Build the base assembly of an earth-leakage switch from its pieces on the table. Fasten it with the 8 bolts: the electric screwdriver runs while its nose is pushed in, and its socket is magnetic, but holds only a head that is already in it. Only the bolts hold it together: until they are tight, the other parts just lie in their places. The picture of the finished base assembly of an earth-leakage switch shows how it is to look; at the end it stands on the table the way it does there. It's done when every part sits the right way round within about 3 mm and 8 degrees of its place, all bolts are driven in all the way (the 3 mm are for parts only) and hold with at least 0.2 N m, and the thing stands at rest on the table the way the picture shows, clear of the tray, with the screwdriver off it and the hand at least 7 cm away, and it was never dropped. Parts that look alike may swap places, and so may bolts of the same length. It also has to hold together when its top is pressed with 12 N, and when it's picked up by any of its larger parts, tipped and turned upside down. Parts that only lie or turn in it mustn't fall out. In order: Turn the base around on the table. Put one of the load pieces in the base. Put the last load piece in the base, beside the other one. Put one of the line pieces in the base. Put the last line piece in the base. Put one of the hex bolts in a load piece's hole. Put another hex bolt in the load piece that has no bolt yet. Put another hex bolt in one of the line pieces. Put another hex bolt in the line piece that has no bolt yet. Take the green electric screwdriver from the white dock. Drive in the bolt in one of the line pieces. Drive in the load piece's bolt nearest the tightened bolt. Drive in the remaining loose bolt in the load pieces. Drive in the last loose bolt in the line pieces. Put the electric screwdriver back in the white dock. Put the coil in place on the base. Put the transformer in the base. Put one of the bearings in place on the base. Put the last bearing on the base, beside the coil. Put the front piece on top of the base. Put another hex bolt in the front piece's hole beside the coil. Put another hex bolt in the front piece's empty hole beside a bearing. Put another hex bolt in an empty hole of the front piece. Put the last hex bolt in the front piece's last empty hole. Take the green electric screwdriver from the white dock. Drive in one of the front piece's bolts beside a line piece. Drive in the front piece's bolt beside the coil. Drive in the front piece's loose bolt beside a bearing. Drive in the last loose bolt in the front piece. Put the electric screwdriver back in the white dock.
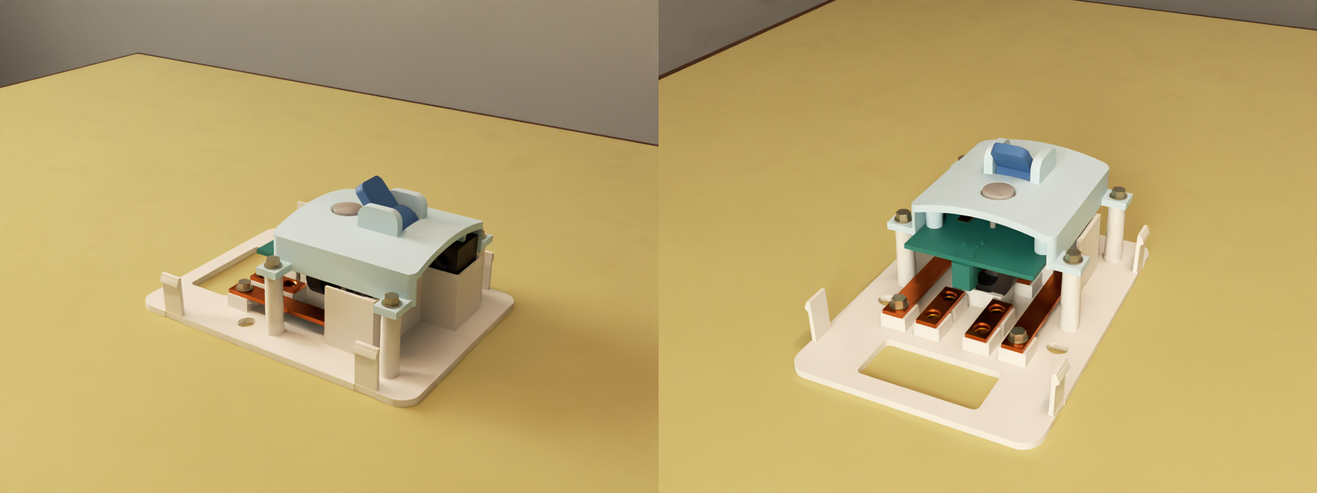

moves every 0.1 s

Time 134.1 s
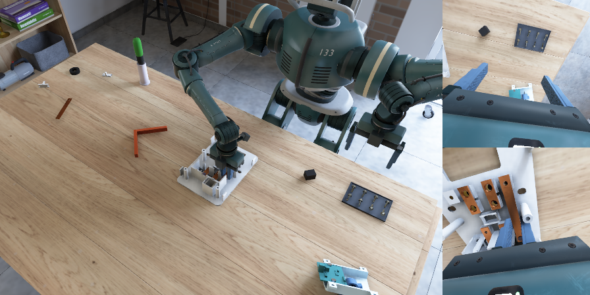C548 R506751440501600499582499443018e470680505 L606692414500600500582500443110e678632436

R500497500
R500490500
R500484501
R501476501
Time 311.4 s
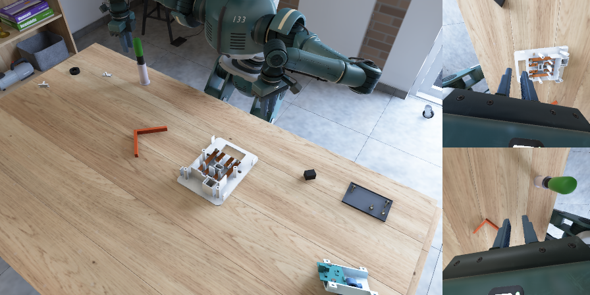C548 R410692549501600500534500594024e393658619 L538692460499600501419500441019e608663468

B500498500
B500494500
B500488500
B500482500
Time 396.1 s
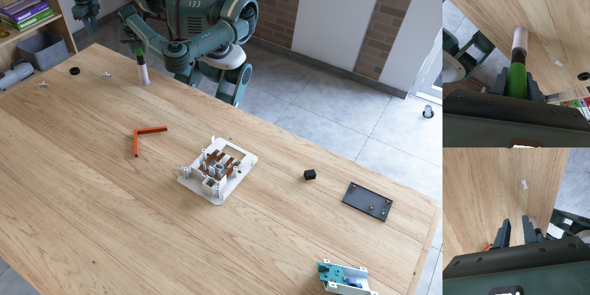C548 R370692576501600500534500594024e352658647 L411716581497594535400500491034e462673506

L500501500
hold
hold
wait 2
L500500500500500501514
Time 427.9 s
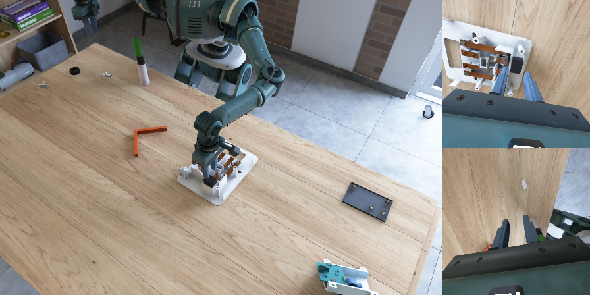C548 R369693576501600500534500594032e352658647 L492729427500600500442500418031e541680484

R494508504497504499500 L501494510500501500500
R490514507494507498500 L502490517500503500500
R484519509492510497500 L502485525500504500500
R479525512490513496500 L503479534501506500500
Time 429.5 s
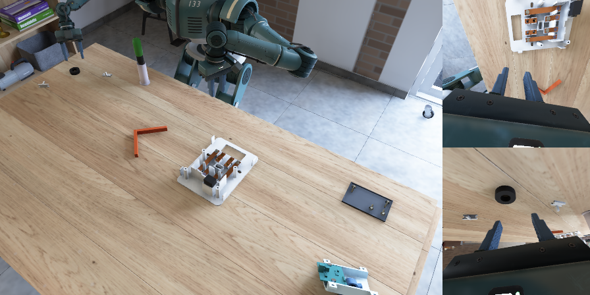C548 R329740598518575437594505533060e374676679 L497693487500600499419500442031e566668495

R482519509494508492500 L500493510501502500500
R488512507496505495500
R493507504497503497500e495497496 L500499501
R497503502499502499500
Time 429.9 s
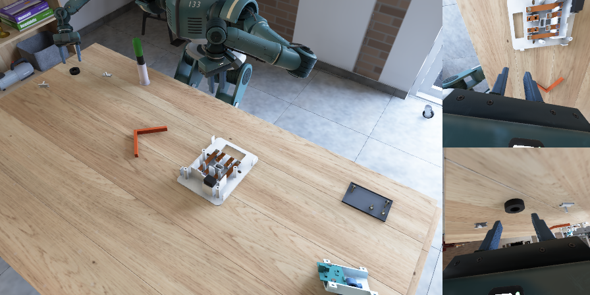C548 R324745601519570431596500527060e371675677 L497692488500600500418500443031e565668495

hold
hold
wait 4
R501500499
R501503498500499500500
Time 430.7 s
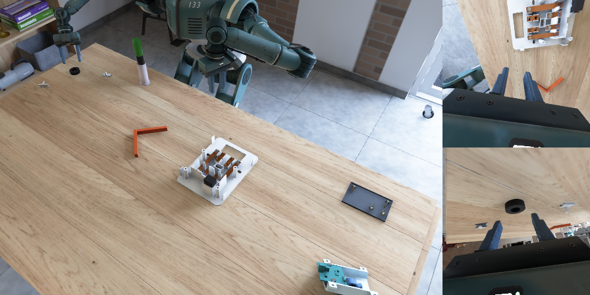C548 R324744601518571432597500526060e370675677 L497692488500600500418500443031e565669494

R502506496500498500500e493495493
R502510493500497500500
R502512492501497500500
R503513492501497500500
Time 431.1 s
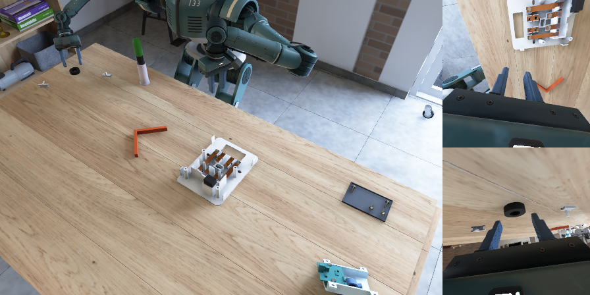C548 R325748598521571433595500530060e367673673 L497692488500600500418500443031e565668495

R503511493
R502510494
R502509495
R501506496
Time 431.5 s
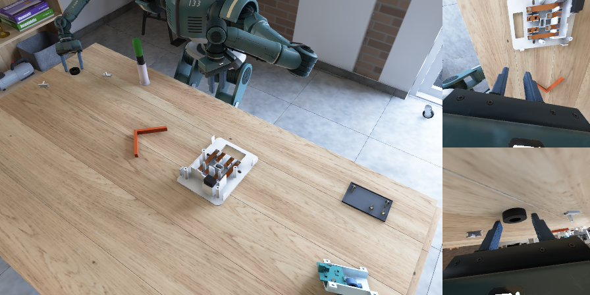C548 R326753595522571433595500531060e364672669 L497692488500600500418500443031e565668495

R501504498
hold
hold
R500500500500500500460
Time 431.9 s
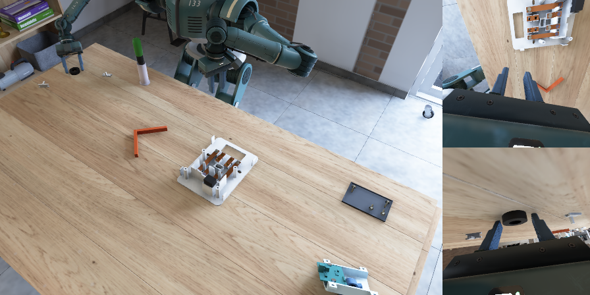C548 R326754595522571433595500531060e363672668 L497692488500600500418500443031e565668495

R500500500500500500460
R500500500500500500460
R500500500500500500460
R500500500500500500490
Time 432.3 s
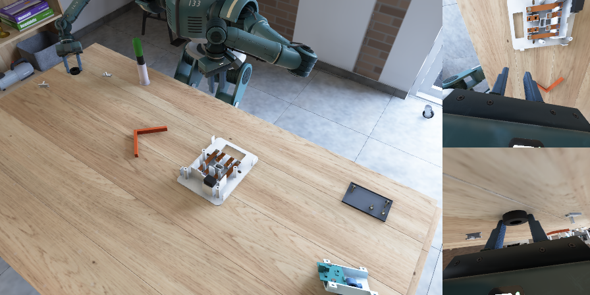C548 R326754595522571433595500531045e363672668 L497692488500600500418500443031e565668495

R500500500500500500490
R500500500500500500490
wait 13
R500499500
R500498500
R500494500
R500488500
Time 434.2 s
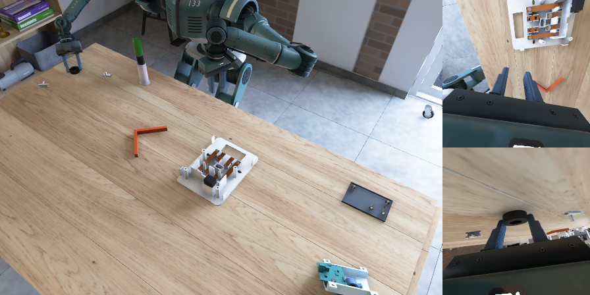C548 R326752595522571433595500531046e364672669 L497692488500600500418500443031e565668495

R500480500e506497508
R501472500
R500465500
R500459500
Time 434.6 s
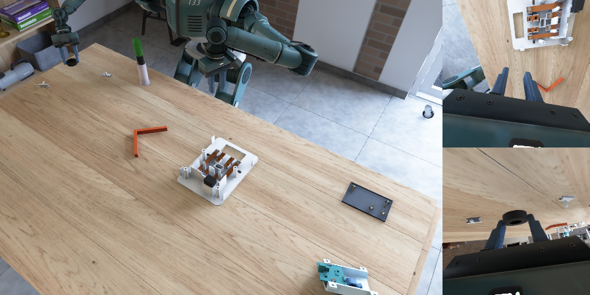C548 R326739595522571433595500531046e368671674 L497692488500600500418500443031e566667495

R500455499
R500455499 L500500500
R500456500
R500457500
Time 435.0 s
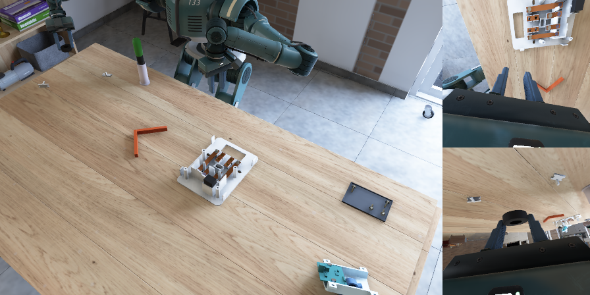C548 R326720595522571433595500531045e371671678 L497692488500600500418500443031e566667495

R500460500
R501465500
R500473500e500503500
R500483499
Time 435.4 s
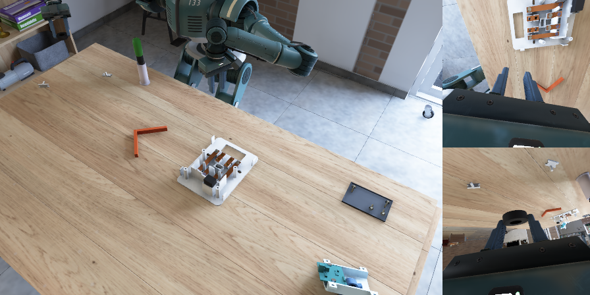C548 R326707595522571433595500531045e372671679 L497692488500600500418500443031e566667495

R499490499
hold
R500499500
hold
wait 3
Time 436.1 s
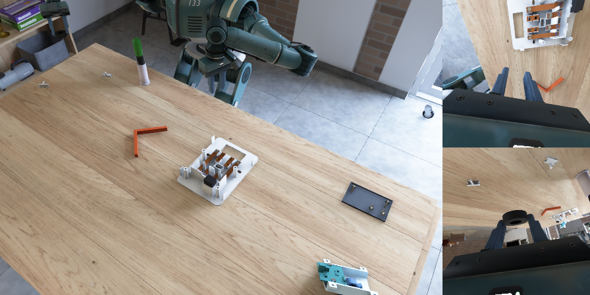C548 R326705595522571433595500531045e372671679 L497692488500600500418500443031e566667495

B500503500
B500507500
B500511500
B500515500
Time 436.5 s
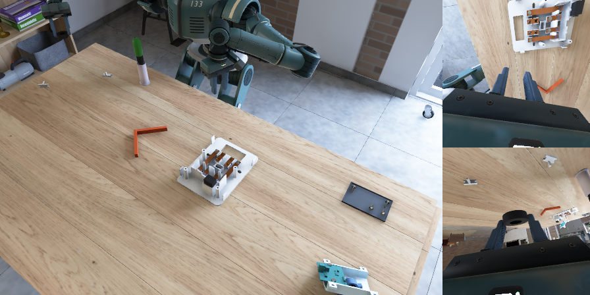C548 R329705593522571433595500531045e374671677 L500692486500600500418500443031e568667493

B500518500
B500521500
B500524500
B500528500
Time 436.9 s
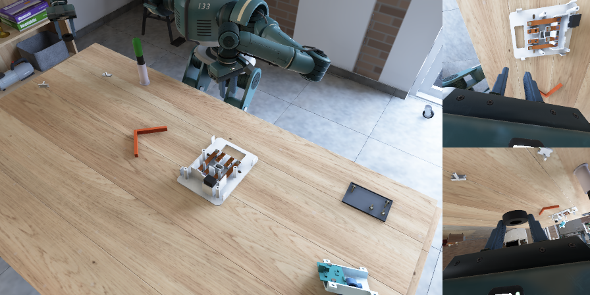C548 R337705588522571433595500531045e381671672 L507692481500600500418500443031e575667489

B500530500
B500532500
B500534500
B500537500
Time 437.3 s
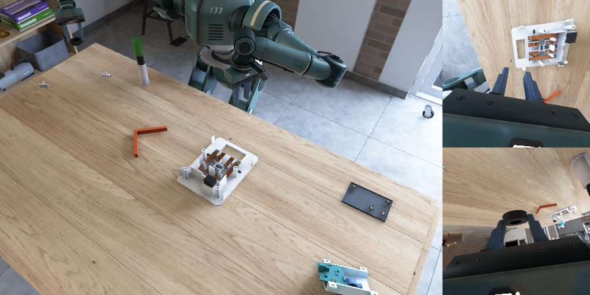C548 R348705580522571433595500531045e392671665 L519692473500600500418500443031e586667481

B500538500
B500539500
B500539500
B500540500
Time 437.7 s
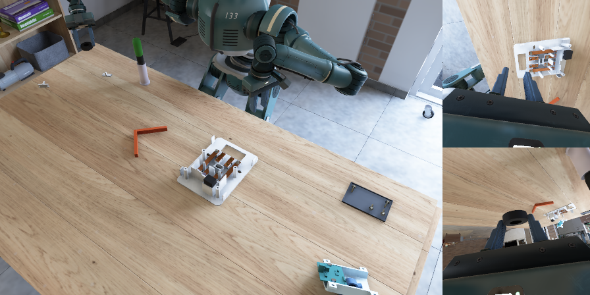C548 R362705570522571433595500531045e406671655 L533692464500600500418500443031e600667472

B500539500
B500539500
B500538500
B500537500
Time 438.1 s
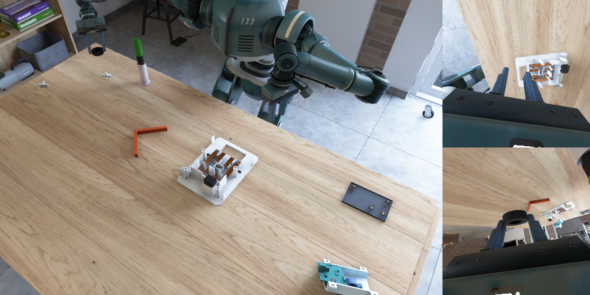C548 R376705561522571433595500531045e420671646 L546692455500600500418500443031e613667462

B500536500
B500534500
B500531500
B500529500
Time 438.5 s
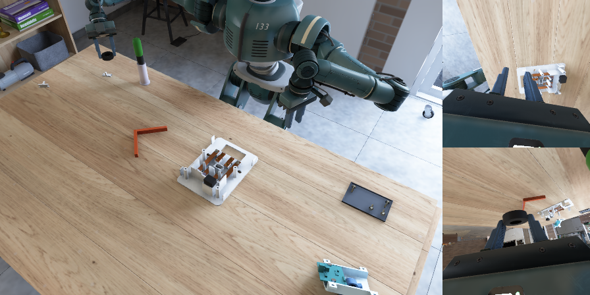C548 R387705553522571433595500531045e432671638 L558692447500600500418500443031e625667454

B500526500
B500523500
B500520500
B500516500
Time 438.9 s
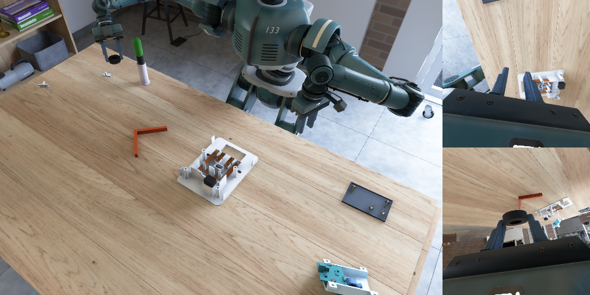C548 R395705548522571433595500531045e440671632 L566692441500600500418500443031e634667448

B500512500
B500509500
B500506500
hold
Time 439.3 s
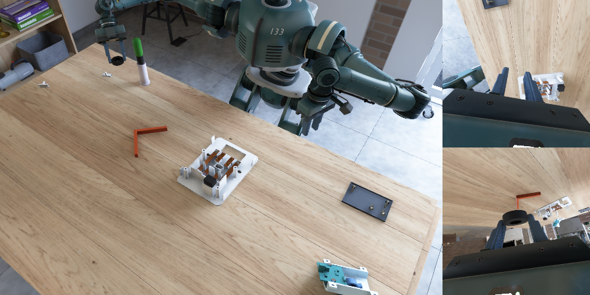C548 R398705546522571433595500531045e444671630 L569692439500600501418500443031e637667446

hold
hold
hold
hold
hold
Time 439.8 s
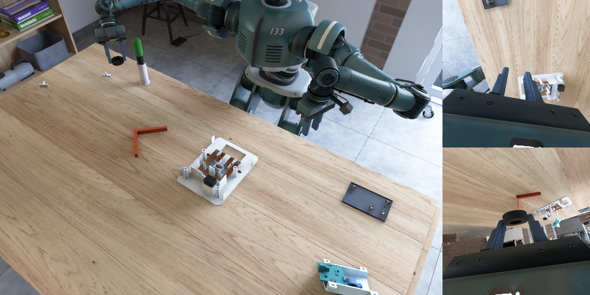C548 R398705546522571433595500531045e444671630 L568692439500600500418500443031e637667446

hold
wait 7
R503500497500499502500
R507500493500497504500
R513500487499494507500
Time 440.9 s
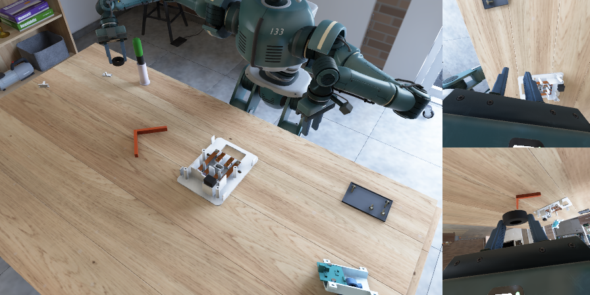C548 R399705545522571433594503533045e444671630 L568692439500600500418500443031e637667446

R519500482499492511500
R527502475499489515500
R532503470499487518500
R535504467499486519500e498501498
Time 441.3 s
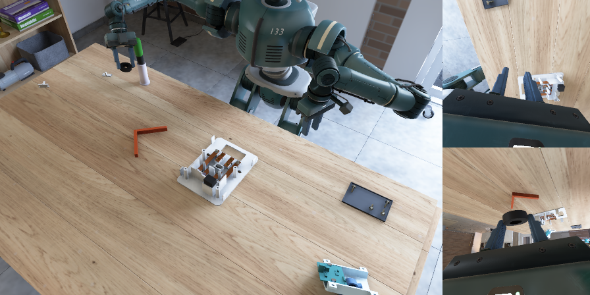C548 R410706535517575435586522547045e444671631 L568692439500600500418500443031e637667446

R536505467499485520500
R536506466499484520500
R536507466500484520500
R536509466501484519500
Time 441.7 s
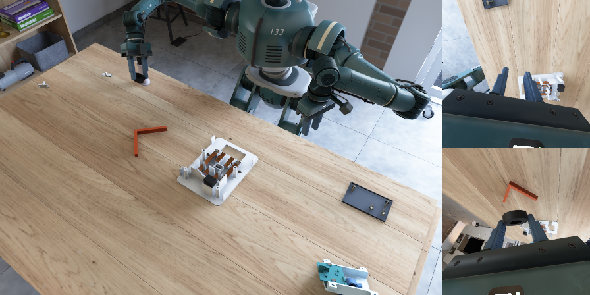C548 R425709521508578438563545564045e441669627 L568692439500600500418500443031e637668446

R535510466502484519500
R535510466502484519500
R536511466502484518500
R536511466503484518500
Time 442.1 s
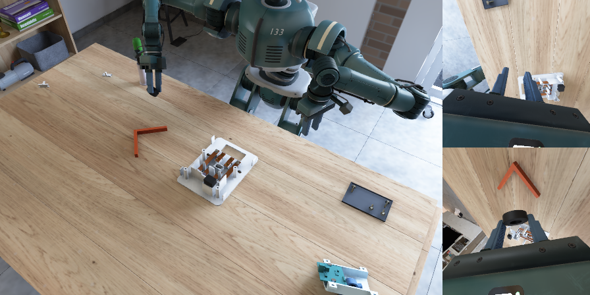C548 R440713506501581441532556577045e430667613 L568692439500600500418500443031e637668446

R535511466503483518500e473491443
R534511466503483518500 Le500499500
R535512467504484518500e482491429
R535513467505484518500 Le499503499
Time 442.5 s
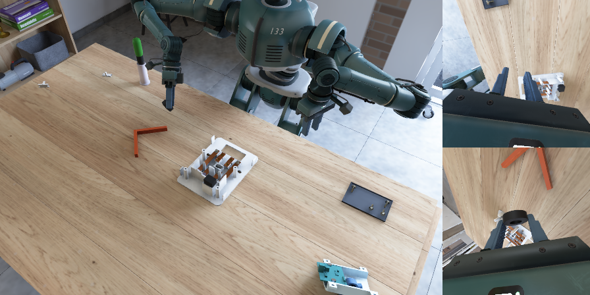C548 R456719492493583445497555583045e420665586 L568692439500600500418500443031e637667446

R535510466505483518500e497490421
R536513467506483517500
R536512467506483517500
R537515468507483516500e521496426
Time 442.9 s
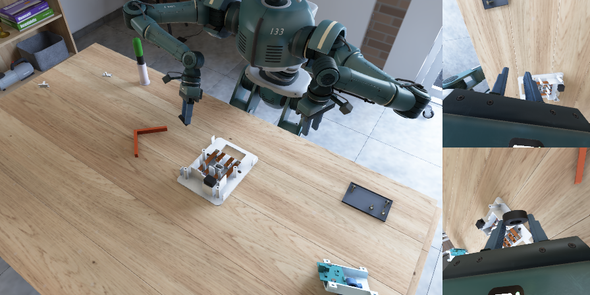C548 R470724478485585449463543582045e422662553 L568692439500600500418500443031e637667446

R536515467507483516500 Le500501500
R536516467507483516500
R535518468507483515500e538500443
R533518469508484514500
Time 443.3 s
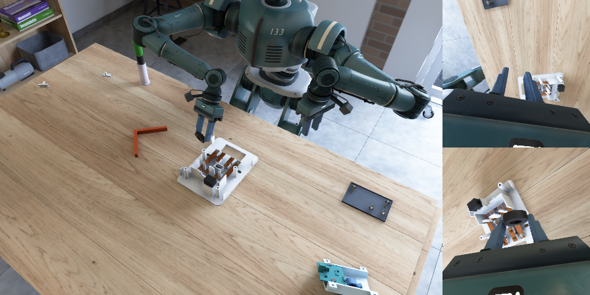C548 R486731465477585453436523573045e436661525 L568692439500600500418500443031e637667446

R531519471508484513500
R527520476507487511500
R521520481505490508500
R513518488503493505500
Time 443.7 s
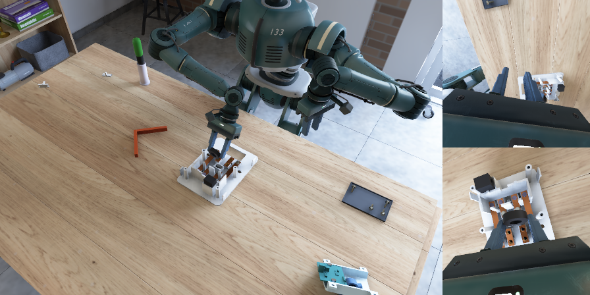C548 R497739454471586457421504561045e452664510 L568692439500600500418500443031e637668446

R507516493501496503500
R503511497500498501500
R501507499
hold
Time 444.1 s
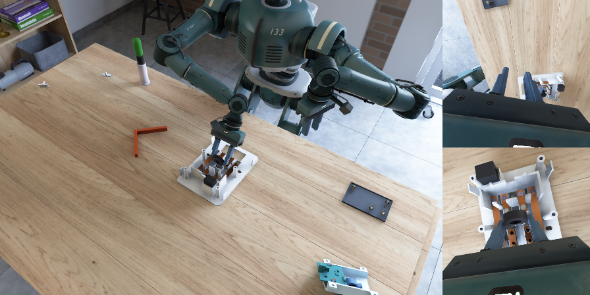C548 R499744452471585457418501557045e455667508 L568692439500600500418500443031e637668446

hold
hold
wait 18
R500500500500500501500
R500499500e502496498
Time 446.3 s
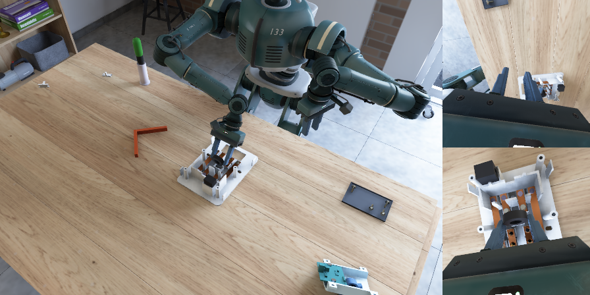C548 R499744452470585457418501557045e455667508 L568692439500600500418500443031e637668446

R500499499
R500499499499500500500
R500502499
R500503500
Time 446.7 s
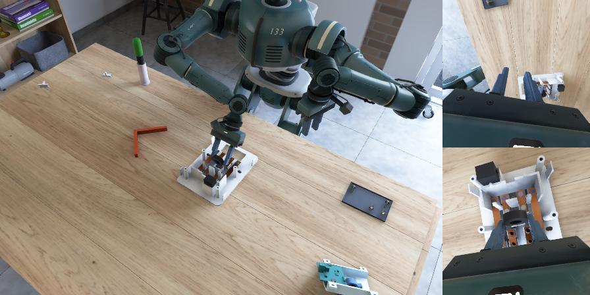C548 R499744452470585456418501557045e455667508 L568692439500600500418500443031e637667446

R500505500500500501500
R500506500
R500506500
R500505500
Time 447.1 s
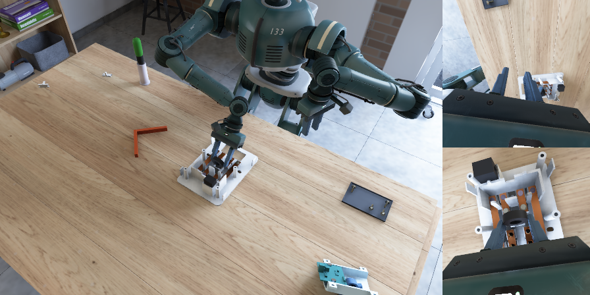C548 R499747452469584456418500557045e456668507 L568692439500600500418500443031e637667446

R499503499
R499502499
R499501499498500501500
R500501499496500503500
